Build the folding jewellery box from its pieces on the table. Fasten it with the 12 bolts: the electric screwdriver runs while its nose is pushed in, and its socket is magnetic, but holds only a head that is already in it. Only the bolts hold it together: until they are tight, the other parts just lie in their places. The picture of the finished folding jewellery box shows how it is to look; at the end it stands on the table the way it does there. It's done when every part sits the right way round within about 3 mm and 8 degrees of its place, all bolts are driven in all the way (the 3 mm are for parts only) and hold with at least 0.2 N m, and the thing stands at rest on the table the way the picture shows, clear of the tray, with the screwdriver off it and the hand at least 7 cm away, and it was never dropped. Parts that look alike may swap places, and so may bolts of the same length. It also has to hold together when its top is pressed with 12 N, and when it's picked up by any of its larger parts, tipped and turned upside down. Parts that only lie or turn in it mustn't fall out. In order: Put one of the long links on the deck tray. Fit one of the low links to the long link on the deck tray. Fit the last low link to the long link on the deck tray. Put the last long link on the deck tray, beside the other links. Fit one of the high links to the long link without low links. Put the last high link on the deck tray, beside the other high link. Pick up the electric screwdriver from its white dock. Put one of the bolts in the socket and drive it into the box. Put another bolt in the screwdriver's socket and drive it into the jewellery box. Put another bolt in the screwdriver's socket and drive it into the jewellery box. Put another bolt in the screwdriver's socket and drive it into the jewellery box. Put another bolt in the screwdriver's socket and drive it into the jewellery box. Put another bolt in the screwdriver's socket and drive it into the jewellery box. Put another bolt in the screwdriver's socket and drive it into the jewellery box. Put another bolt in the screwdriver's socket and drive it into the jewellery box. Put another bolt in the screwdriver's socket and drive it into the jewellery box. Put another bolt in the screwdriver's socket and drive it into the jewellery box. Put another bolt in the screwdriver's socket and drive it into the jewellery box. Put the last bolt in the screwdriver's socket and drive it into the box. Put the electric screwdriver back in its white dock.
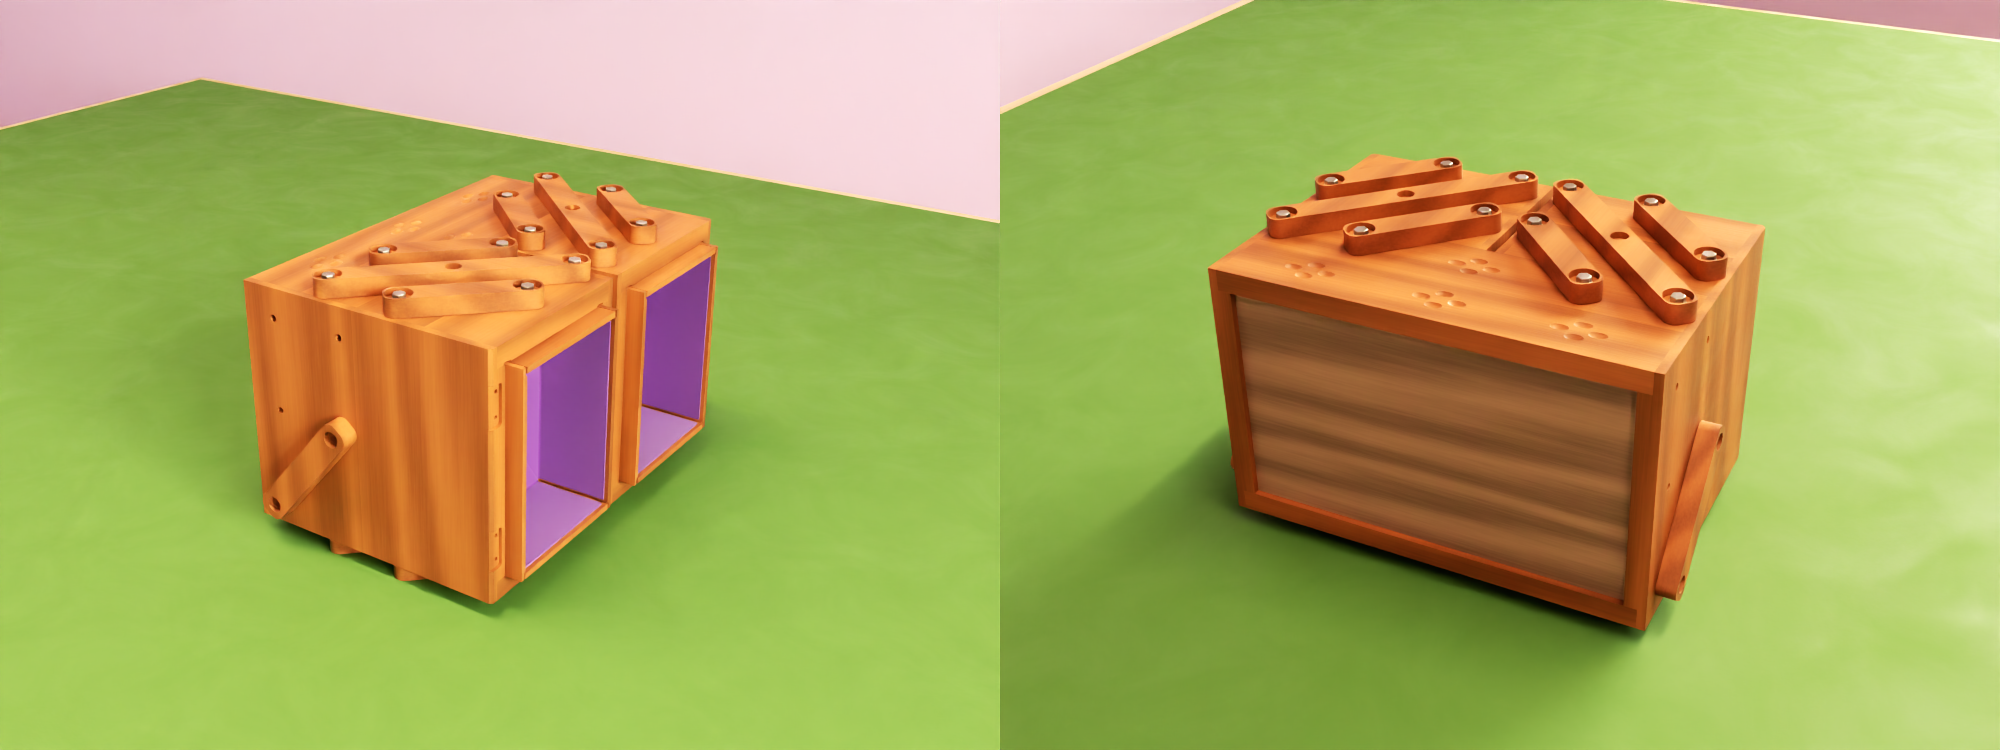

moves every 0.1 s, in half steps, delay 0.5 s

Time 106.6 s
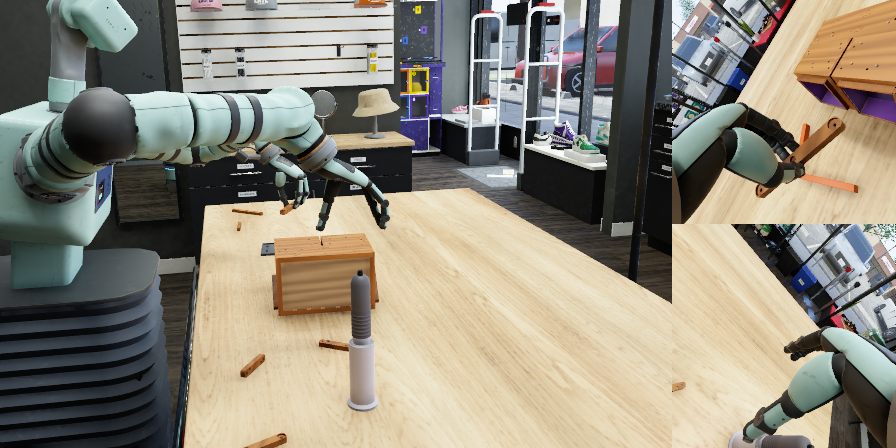C516 R504572504500600500599500516081t513490603i518589604m503589605e427523448 L473591620501600502404500530010t512476605i521454605m505453605e410568683

L507518422499518499500
L506514435499516499500e521524448
L503510456499512499500
L499506475499506499500i499505499
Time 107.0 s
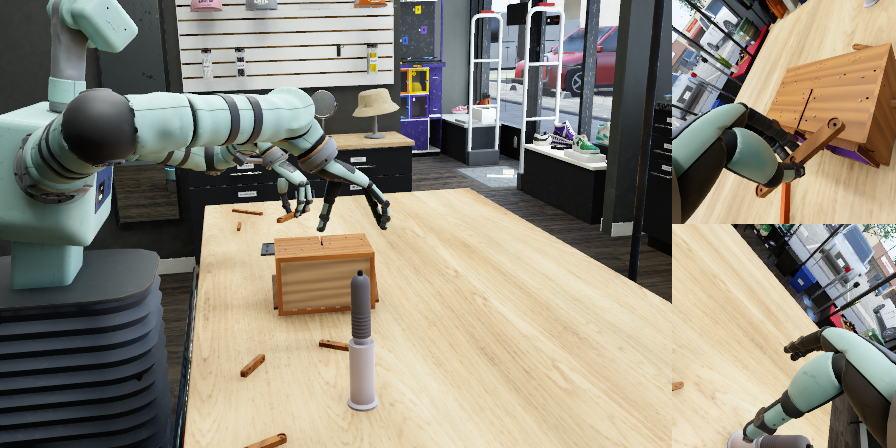C516 R504572504500600499599500516081t513490603i518589604m503589605e427523448 L476592599501600501413500549010t512476605i521454605m505453605e422571670

L498502490499502499500
hold
hold
hold
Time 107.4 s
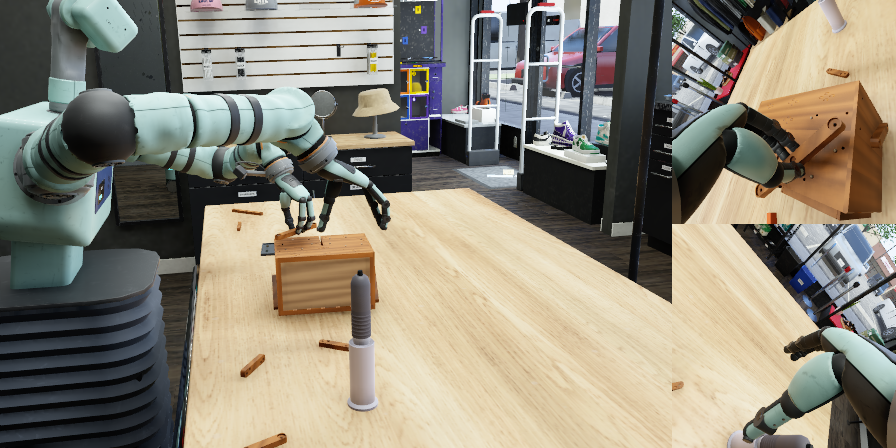C516 R504572504500600500599500516081t513490603i518589604m503589605e427523448 L478596582501600502421500561010t512476605i521454605m505453605e427575658

hold
hold
hold
hold
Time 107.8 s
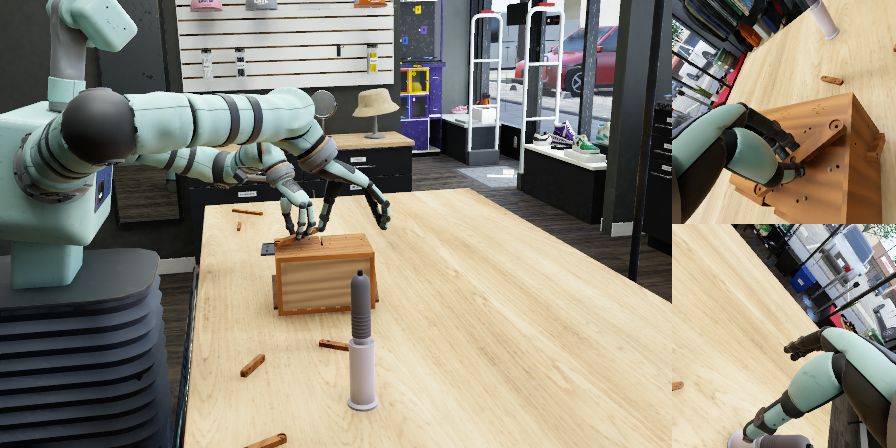C516 R504572504500600500599500516081t513490603i518589604m503589605e427523448 L478597580502600501422501562010t512476605i521454606m505453605e428576657

hold
Li498505498
hold
hold
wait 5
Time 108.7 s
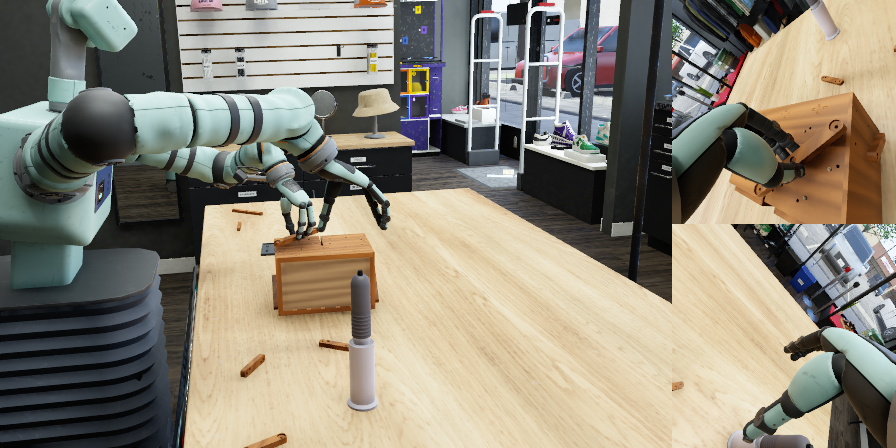C516 R504572504500600500599500516081t513490603i518589604m503589605e427523448 L478597580502600501422501562010t512476605i520454606m505453605e427576657

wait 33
Li499504498
hold
hold
hold
hold
hold
hold
hold
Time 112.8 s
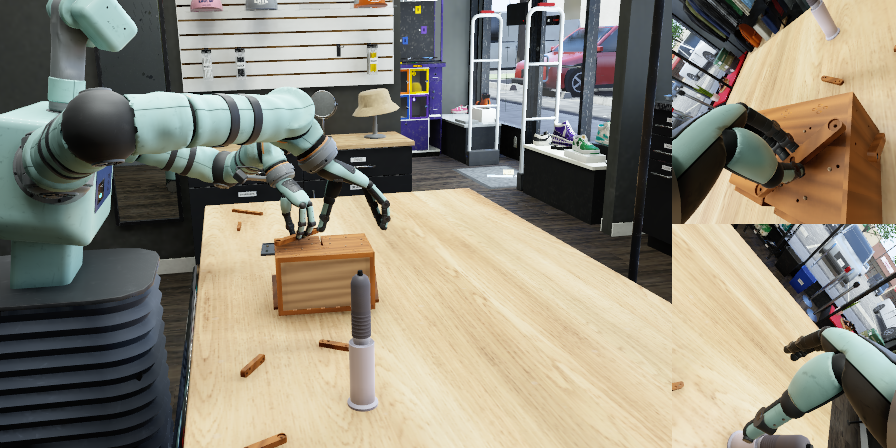C516 R504572504500600500599500516081t513490603i518589604m503589605e427523448 L478597580502600501422501562010t512476605i520454605m505453605e427576657

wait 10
Lt500493499
hold
hold
Lt501492498
hold
hold
hold
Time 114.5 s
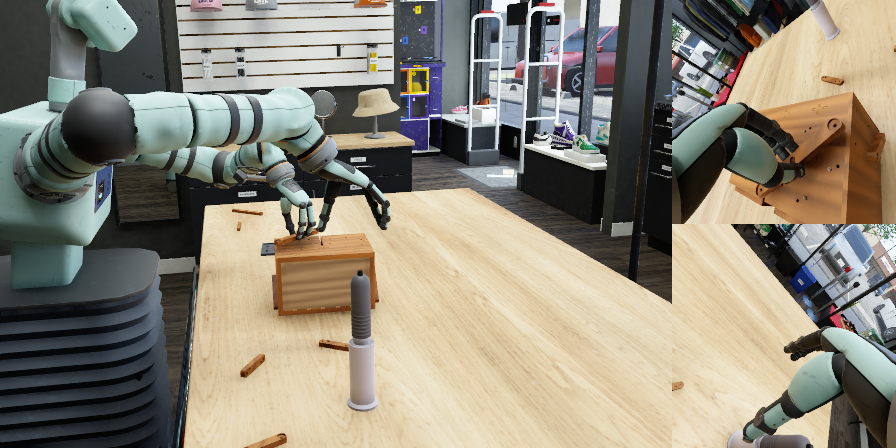C516 R504572504500600500599500516081t513490603i518589604m503589605e427523448 L478597580502600501422501562010t511476605i520454605m505453605e427576657

hold
hold
Lm500504499
hold
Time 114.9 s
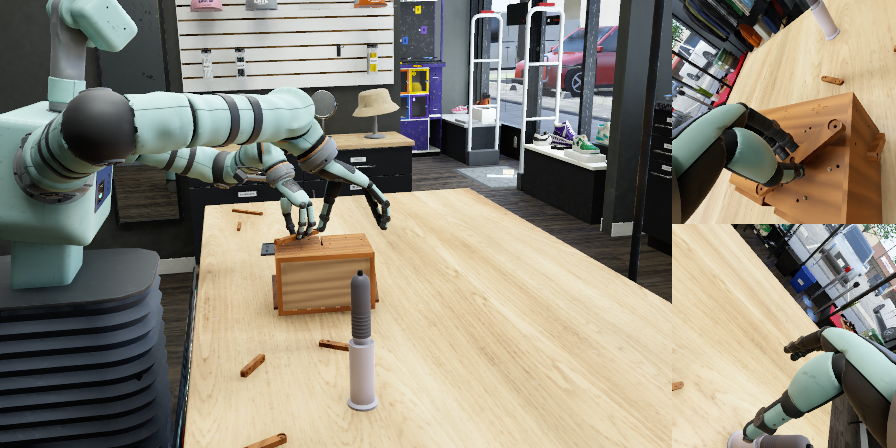C516 R504572504500600500599500516081t513490603i518589604m503589605e427523448 L478597580502600501422501562010t511476605i520454605m505453605e427576657

Lm500504498
hold
hold
hold
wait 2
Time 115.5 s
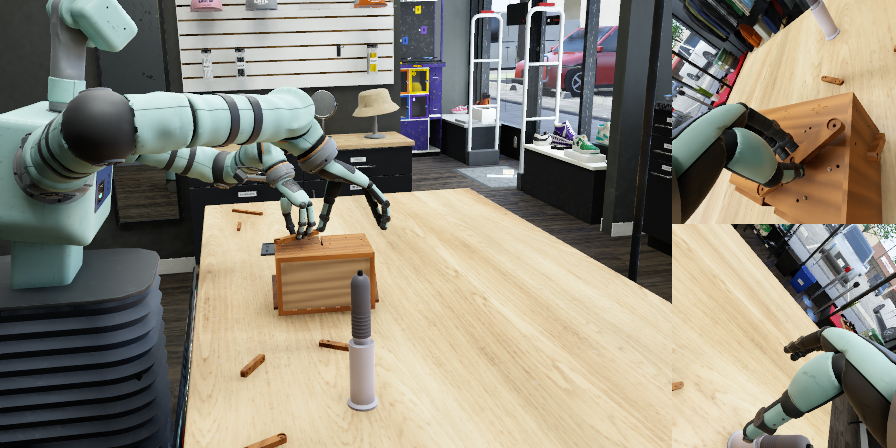C516 R504572504500600500599500516081t513490603i518589604m503589605e427523448 L478597580502600501422501562010t511476605i520454605m505453605e427576657

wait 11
L499498501499496499500
L497498500496494499500
L497498500496494499500
L499500499497494497500
L499502499497494497500i500504499
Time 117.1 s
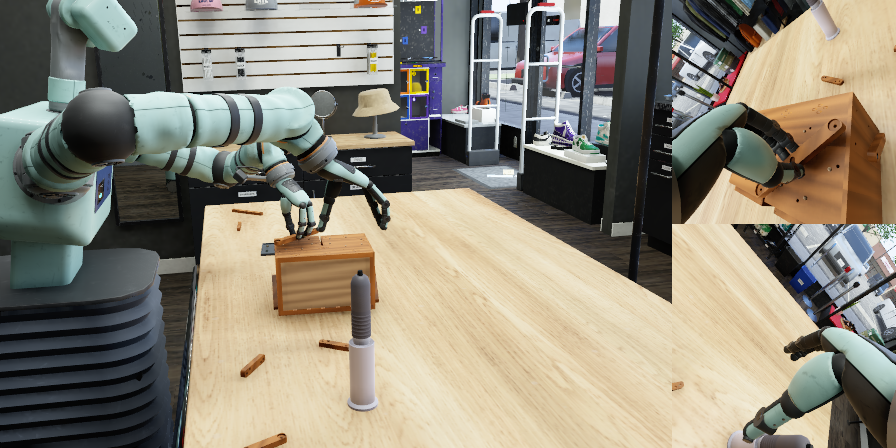C516 R504572504500600500599500516081t513490603i518589604m503589605e427523448 L478597580502600501422501562010t511476605i520454605m505453605e427576657

L499504499497496497500t502492498
L497506500
L499508501
L499504501
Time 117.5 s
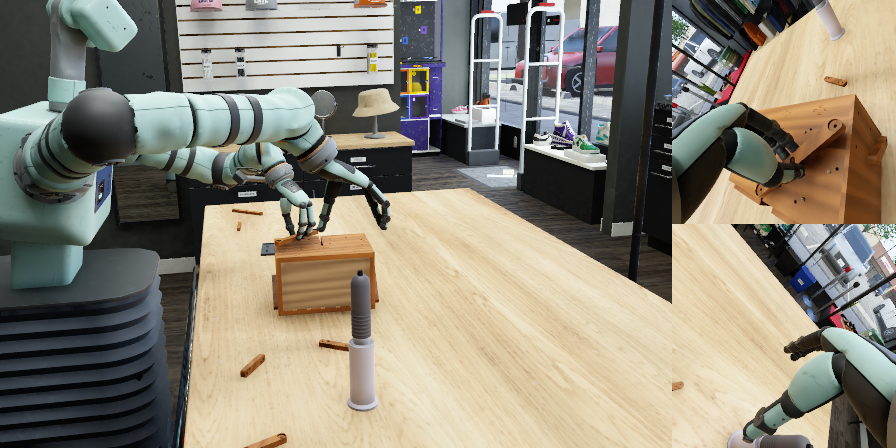C516 R504572504500600500599500516081t513490603i518589604m503589605e427523448 L478597579503600499419503559010t511476605i520454605m505453605e427577657

L497500500
hold
L497498503
L497498503
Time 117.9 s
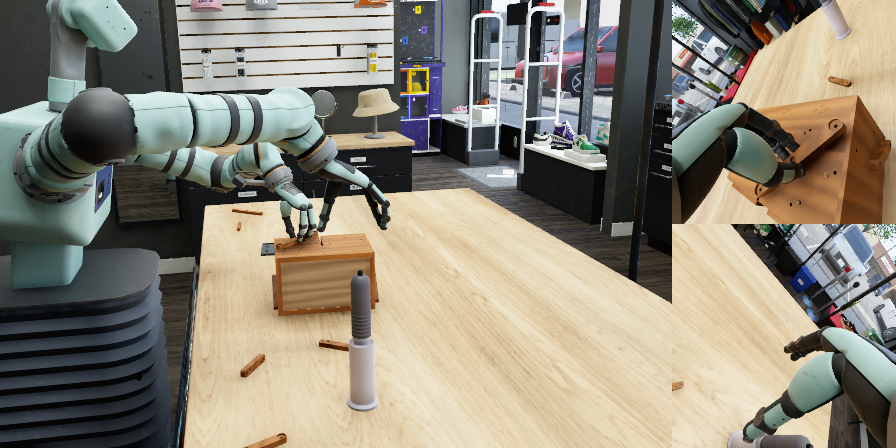C516 R504572504500600500599500516081t513490603i518589604m503589605e427523448 L478599579504600497418505557010t512476605i521454606m505453605e426579657

hold
L497498500
hold
L499498499
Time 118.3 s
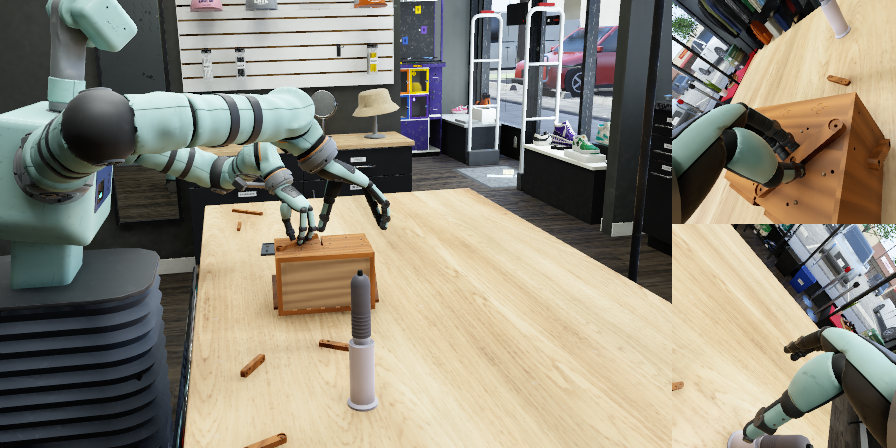C516 R504572504500600500599500516081t513490603i518589604m503589605e427523448 L478600579504600497418505557009t512476605i521454606m505453605e426579657

hold
L500496500
L500496503
L497498503
L494498503
hold
Lt500496499i499502499m500502499
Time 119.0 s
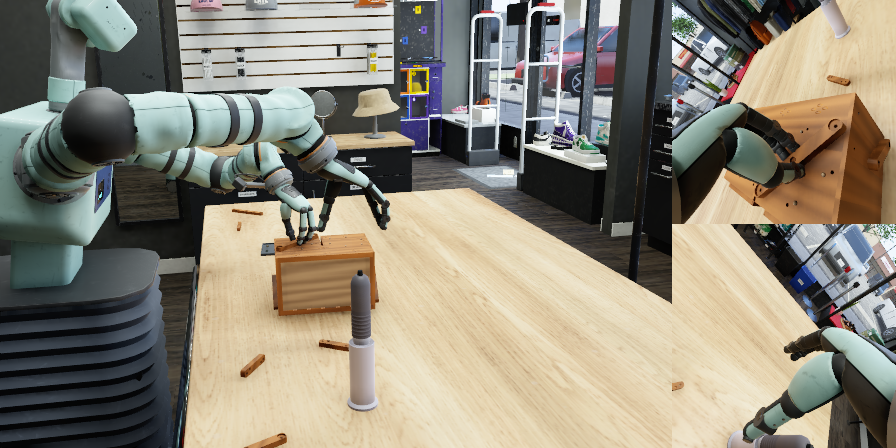C516 R504572504500600500599500516081t513490603i518589604m503589605e427523448 L478600579504600497418505557010t512476605i521454606m505453605e426579657

Lt501500500i500499500m500501500
Lt500501500m500499500
Lt500502500i500498500m500498500
Lt500503500i500498500m500498500
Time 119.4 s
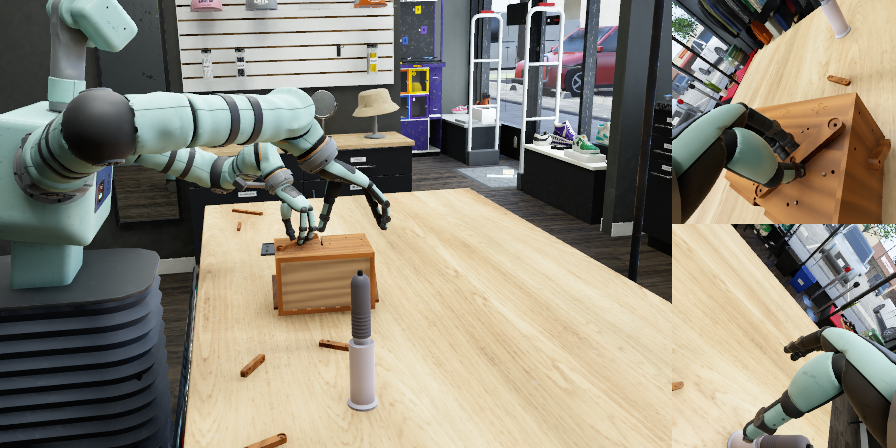C516 R504572504500600500599500516081t513490603i518589604m503589605e427523448 L478600579504600497418505557010t512476605i521454606m505453605e426579657

Lt500503500i500497500m500497500
Lt500508500i500488500m500490500
Lt500509500i500487500m500489500
Lt500506500
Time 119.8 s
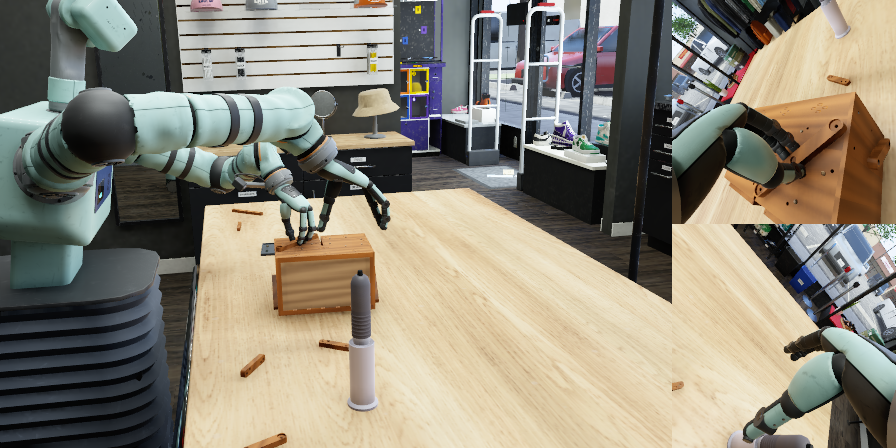C516 R504572504500600500599500516081t513490603i518589604m503589605e427523448 L478600579504600497418505557012t512477605i521453606m505452605e426579657

Lt501503499
hold
Li499500500m500499500
Lt500499500
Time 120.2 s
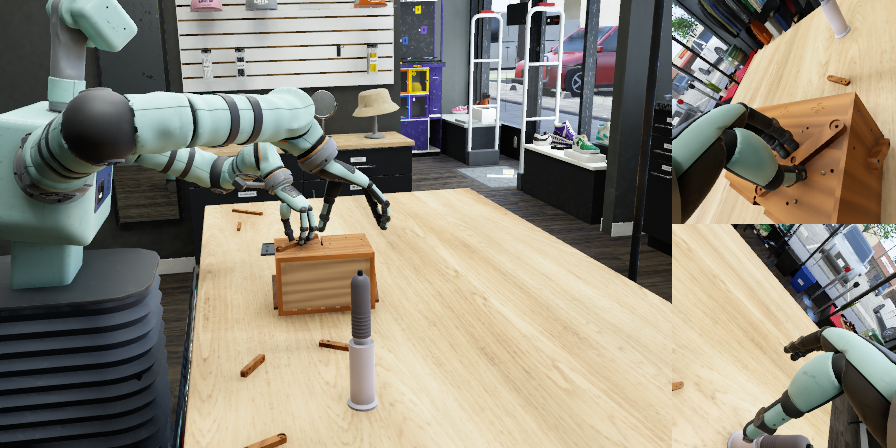C516 R504572504500600500599500516081t513490603i518589604m503589605e427523448 L478600579504600497418505557023t512481605i521446606m505445605e426579657

Lt500497501
hold
hold
hold
Lt499498500
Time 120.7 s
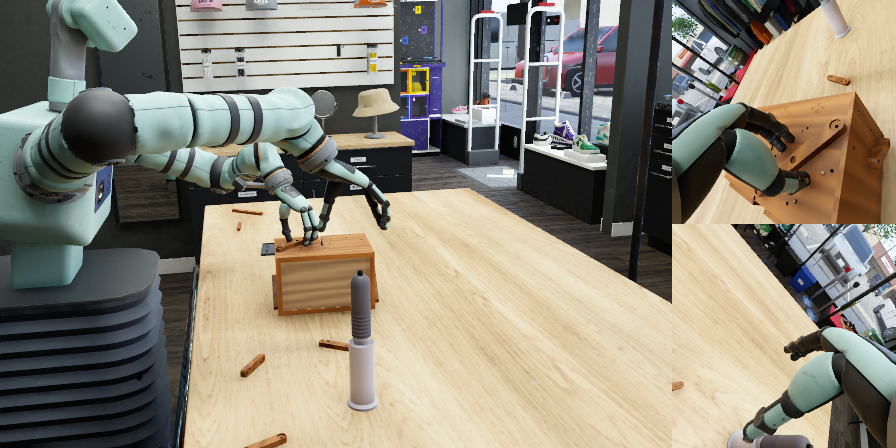C516 R504572504500600500599500516081t513490603i518589604m503589605e427523448 L478600579504600497418505557033t513485604i520439606m505439605e426579657

Lt499498499
hold
hold
hold
Lt500501500
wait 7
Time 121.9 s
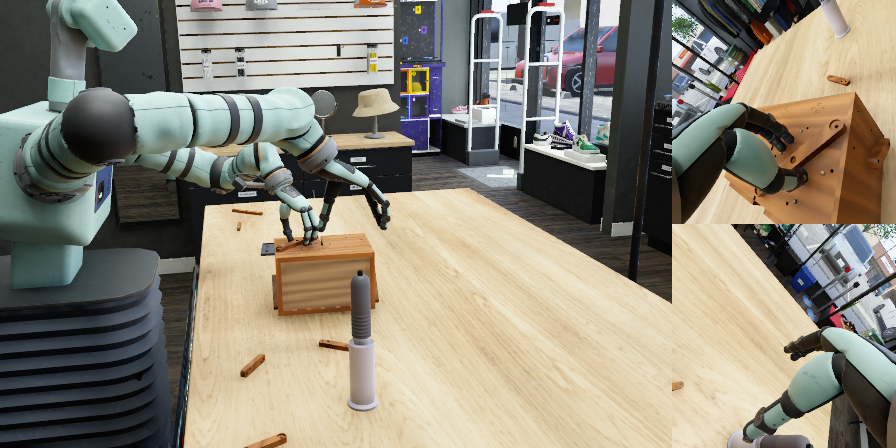C516 R504572504500600500599500516081t513490603i518589604m503589605e427523448 L478600579504600497418505557031t512482604i520439606m505439605e426579657

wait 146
L497488500
L496476502
L496464502
L497460500
L499464501
L497472503
L497482503
hold
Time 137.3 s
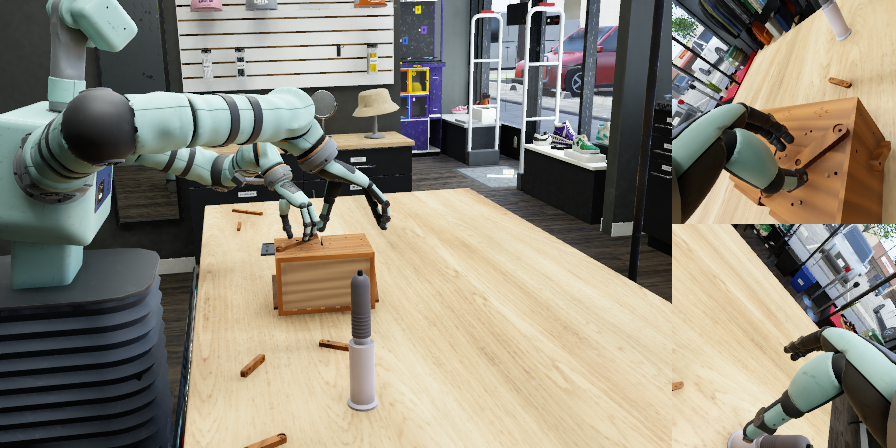C516 R504572504500600500599500516081t513490603i518589604m503589605e427523448 L478597579504600497418505557031t512482604i520439606m505439605e426578657

hold
hold
hold
hold
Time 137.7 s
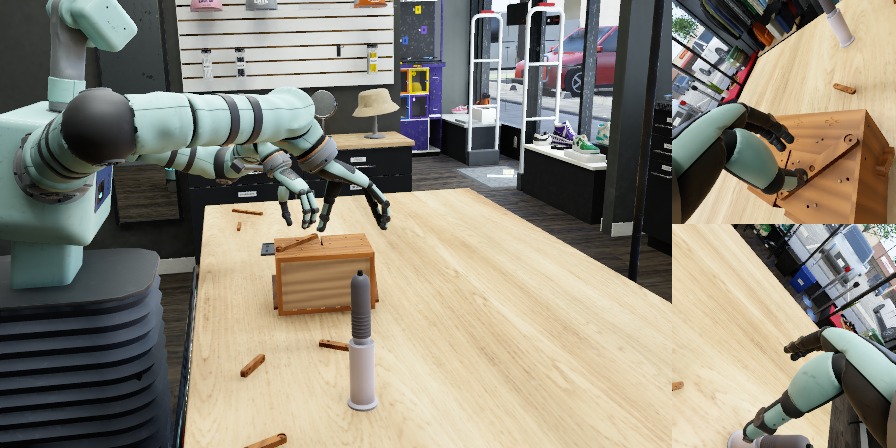C516 R504572504500600500599500516081t513490603i518589604m503589605e427523448 L478590579504600497418505557031t512482604i520439606m505439605e429573658

hold
Lt501504501i500495501m500504498
Lt500513502i498486501m499517487
Lt500522501i496479500m499522473
Lt500523498i495478497m500519463
Lt501516497i495486497m501509474
Lm501503487
Lm500501495
Lm500500496
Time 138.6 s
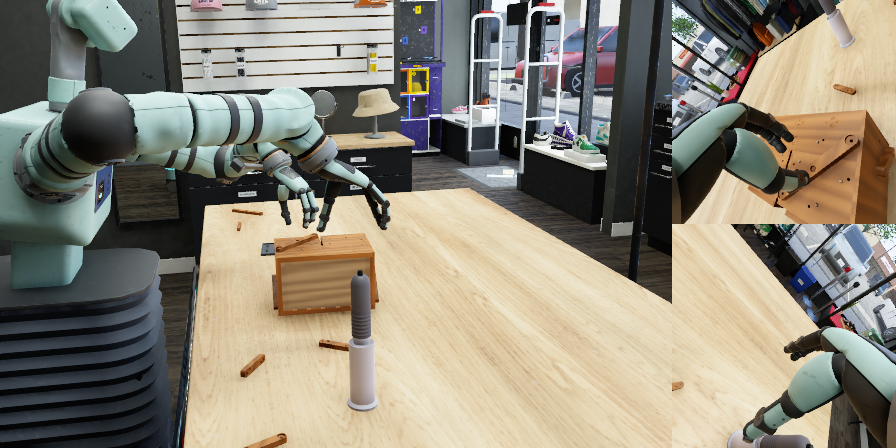C516 R504572504500600500599500516081t513490603i518589604m503589605e427523448 L478590579504600497418505557038t512490606i519429607m505450597e429572658

Lm500499497
hold
hold
hold
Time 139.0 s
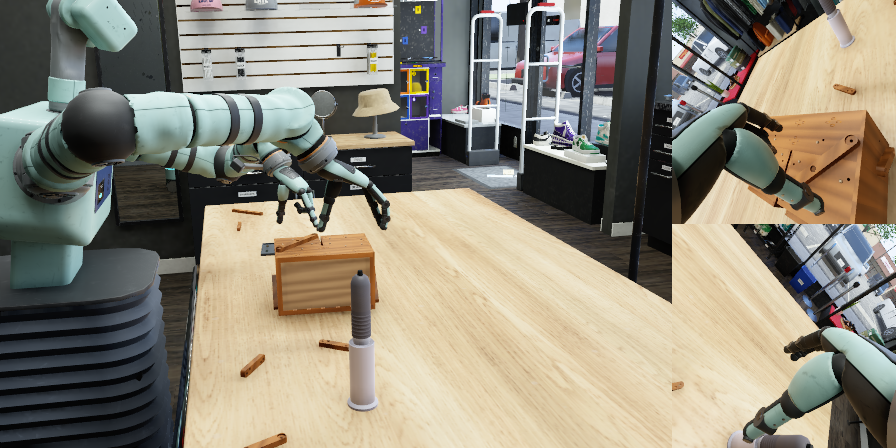C516 R504572504500600500599500516081t513490603i518589604m503589605e427523448 L478590579504600497418505557059t513509604i513411604m505464566e429572658

L496496507
L491492522500498500500
L483486542500494500500
L477480563500492500500
L472478577501490501500t500499500i500501500
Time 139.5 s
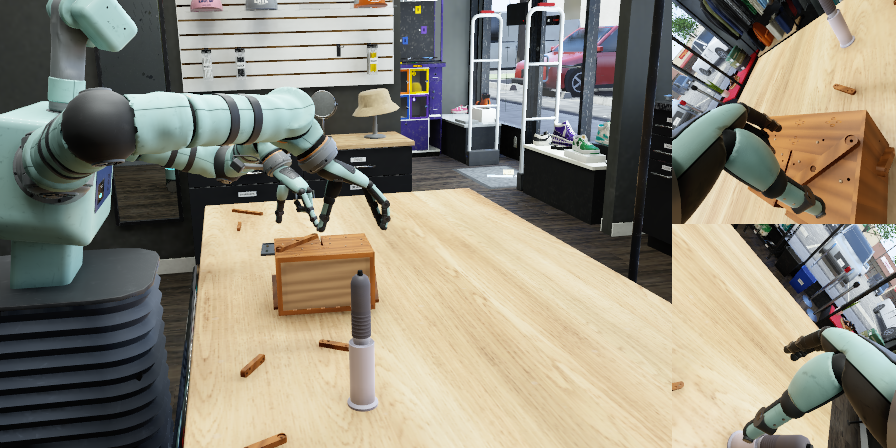C516 R504572504500600500599500516081t513490603i518589604m503589605e427523448 L478590579504600497418505557060t513510603i513411604m505463562e429572658

L470478585501490501500e456488562
L471482587501490501500t500497501
L468486587501490501500i500502501
L465490588501490501500t499496501i499504501
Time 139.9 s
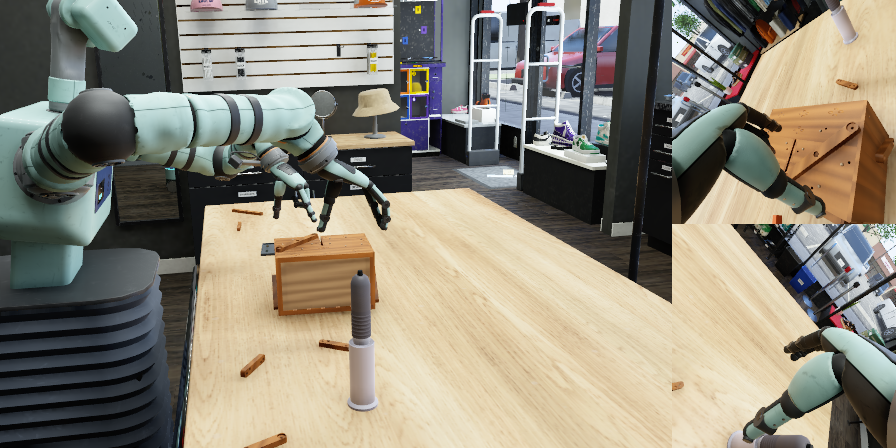C516 R504572504500600500599500516081t513490603i518589604m503589605e427523448 L475588587504600497416505554060t513510603i513411604m505463562e425571665

L465494588501490501500
L466498586501488501500t500497501i500504501e425490551
L469502586501488501500t500487502i500512502m500500499
L469506586500490503500t501477501i501521502m500500497
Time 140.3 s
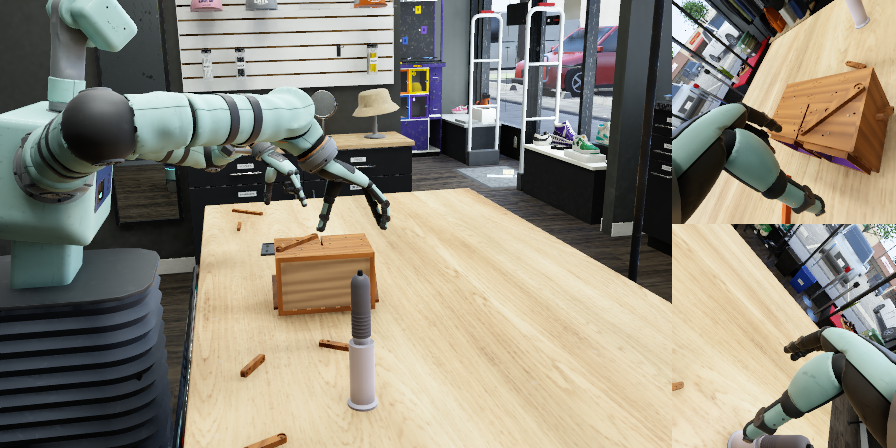C516 R504572504500600500599500516081t513490603i518589604m503589605e427523448 L469584606504600498412505547057t513508604i513412604m505463562e413567680

L469506586500490503500t501467498i502531499
L468508587501490501500t501477498i502522498m500500497e413480529
L465508588501490501500t499507499i499495498m500500502
L466508586501488501500t499506500i498494500e417478516
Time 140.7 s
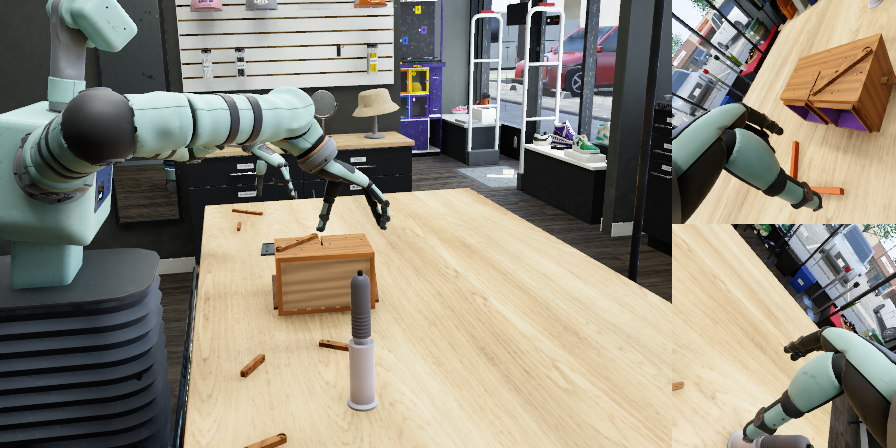C516 R504572504500600500599500516081t513490603i518589604m503589605e427523448 L462584625504600499408504540049t513503605i513419606m505463562e396564692

L470508585501488501500t499511500i498489500
L470512585501490501500t500501500i500499500
L469514583501490501500t500506500i500494500e435508497
L468518585503488500500t500501500i500499500
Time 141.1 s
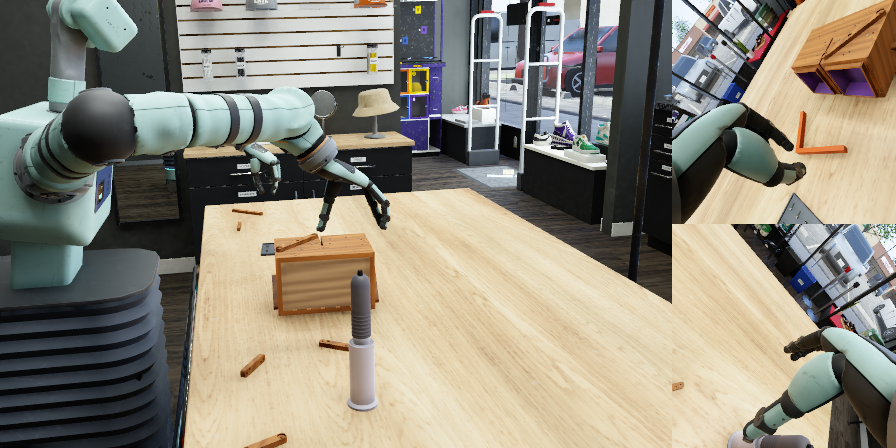C516 R504572504500600500599500516081t513490603i518589604m503589605e427523448 L456586642503600499406503534007t514475604i514447606m505463559e381560698

L465522588504488501500t500505500i500495500
L465526588503490503500e451534488
L469528586500490503500
L472530583501488501500
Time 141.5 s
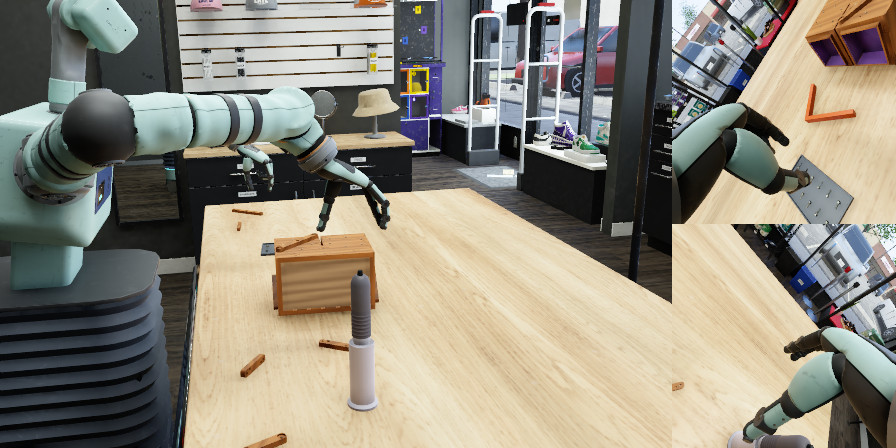C516 R504572504500600500599500516081t513490603i518589604m503589605e427523448 L449589663503600499403503525024t512486605i513436606m505463562e358557700

L470530582501488501500
L470532579501488501500
L473534579501490501500e485530486
L472538580501490501500
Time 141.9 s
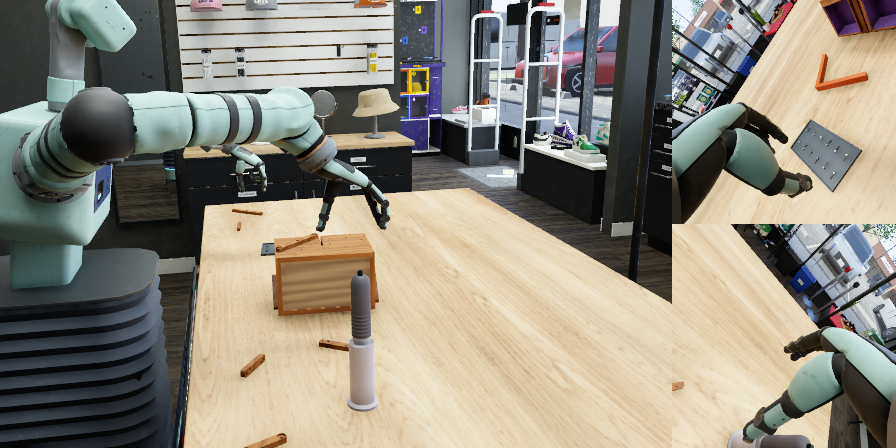C516 R504572504500600499599500516081t513490603i518589604m503589605e427523448 L442595683502600500402502518030t512490605i513431606m505463562e347564697

L472542577501490501500
L472546575501490501500
L473548573501490501500
L473550570501492501500
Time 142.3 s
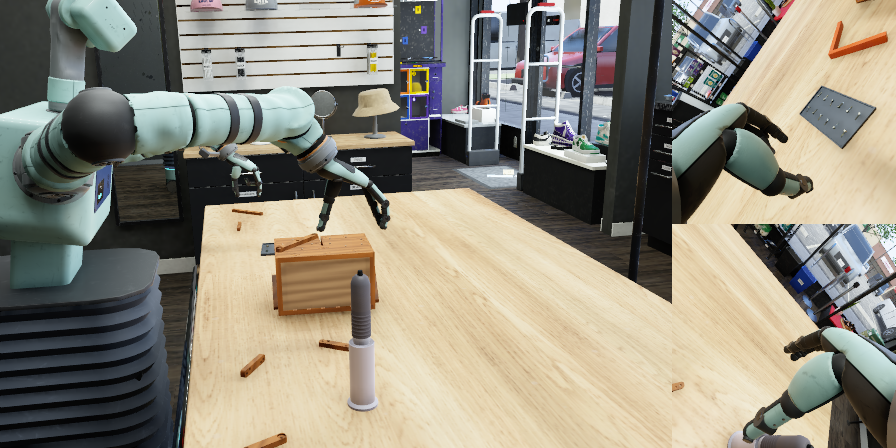C516 R504572504500600499599500516081t513490603i518589604m503589605e427523448 L436602701502600500400502510031t512490605i513431606m505463562e341570694

L473552567501492501500
L475550565501492501500
L481544556501492501500e524528495
L486536544501494501500
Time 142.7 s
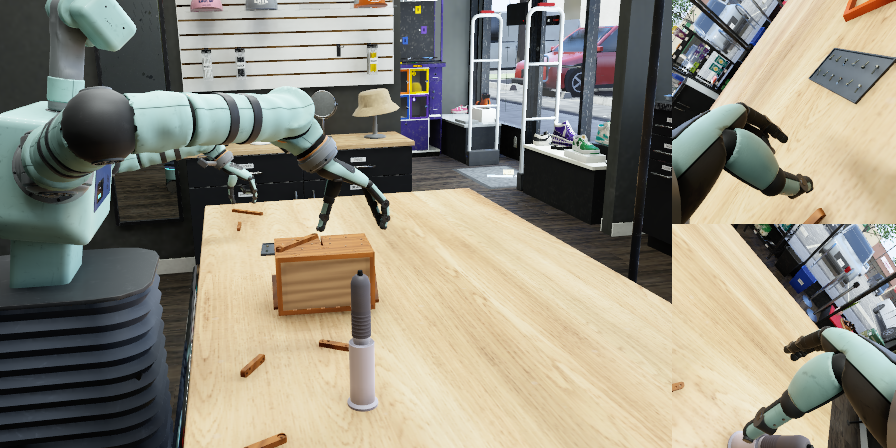C516 R504572504500600499599500516081t513490603i518589604m503589605e427523448 L430612718501600500400501502031t512490605i513431606m505463562e340575691

L488526530501496501500
L491514519
hold
L497498500
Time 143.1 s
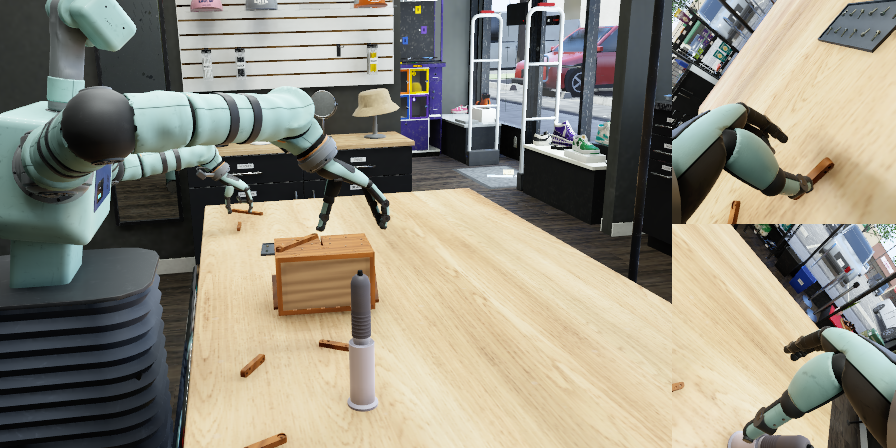C516 R504572504500600499599500516081t513490603i518589604m503589605e427523448 L425623733500600500400500497031t512490605i513431606m505463562e343580690

L499498499
hold
hold
hold
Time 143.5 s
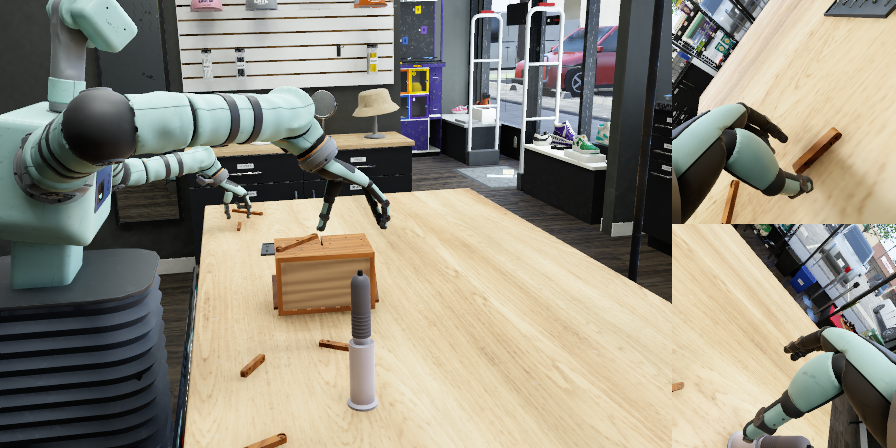C516 R504572504500600499599500516081t513490603i518589604m503589605e427523448 L423627738500600501400500495031t512490605i513431606m505463562e345582690

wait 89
L492500488501498499500
L486506474
L486514474
L489522482499500499500
L490518490
